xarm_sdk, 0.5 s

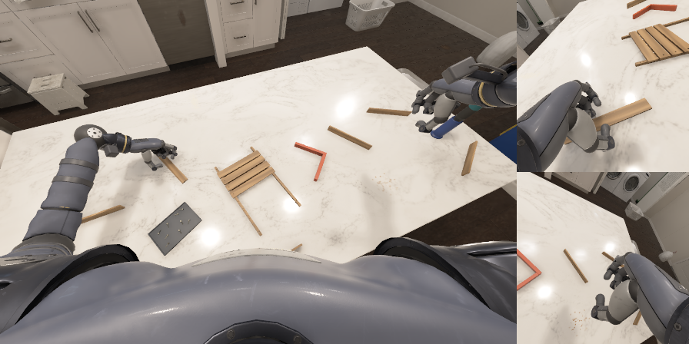R 419 -401 275, 0 0 -100, 98 -21 0, 17, tips 17 25 107, 17 69 108, 7 44 74, -10 40 66, -22 39 59. L 459 335 27, -26 -26 -93, -70 71 0, 22, tips 16 -21 106, 17 -73 107, 6 -44 74, -10 -40 66, -21 -39 59. Base. Camera 114 -2 596, 47 -1 -89, -2 -100 0
right.set_servo_cartesian([419.0, -400.7, 275.0, 179.9, 0.3, 77.9])
right.set_gripper_position(151)
right.move_thumb(17.0, 24.5, 106.8)
right.move_index(16.9, 69.3, 108.0)
right.move_middle(6.6, 43.8, 74.5)
right.move_ring(-10.1, 40.2, 65.9)
right.move_little(-21.5, 39.0, 59.4)
left.set_servo_cartesian([458.7, 335.4, 26.7, -180.0, -21.7, -135.2])
left.set_gripper_position(192)
left.move_thumb(16.1, -21.4, 106.1)
left.move_index(16.8, -72.6, 107.4)
left.move_middle(6.5, -43.7, 73.8)
left.move_ring(-9.7, -40.1, 65.9)
left.move_little(-21.4, -39.3, 59.4)
base.move(0.0, 0.0, 0.0)

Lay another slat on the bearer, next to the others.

right.set_servo_cartesian([419.1, -400.8, 274.9, 179.9, 0.3, 77.9])
right.move_thumb(17.4, 23.9, 107.2)
right.move_index(17.0, 69.0, 107.9)
right.move_middle(6.6, 43.9, 73.7)
right.move_ring(-10.2, 40.2, 65.7)
right.move_little(-21.4, 38.9, 59.0)
left.set_servo_cartesian([458.9, 335.4, 12.7, -180.0, -21.7, -135.3])
left.set_gripper_position(196)
left.move_thumb(16.1, -21.5, 106.1)
left.move_index(17.5, -72.4, 107.6)
left.move_middle(6.5, -43.7, 73.9)
left.move_ring(-9.7, -40.2, 65.9)
left.move_little(-21.2, -39.3, 59.5)
base.move(0.2, 0.0, 0.0)
